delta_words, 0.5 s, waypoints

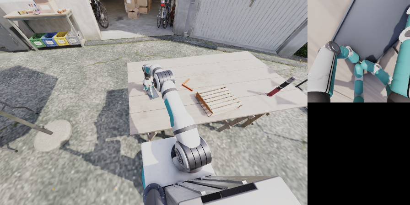R -55 807 746, 1 100 -3, -100 1 -6, 10, tips 0 -13 133, 113 -37 129, 8 10 132, -7 10 132, -113 -37 129. Base. Head -11 55. Camera 1573, 0 82 58, 100 0 0

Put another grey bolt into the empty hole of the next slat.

R right 11 down 2 near 9 tipaway 1 cw 27 open 1t500499500i500500500m500500500r500500501l500500500 B500500500
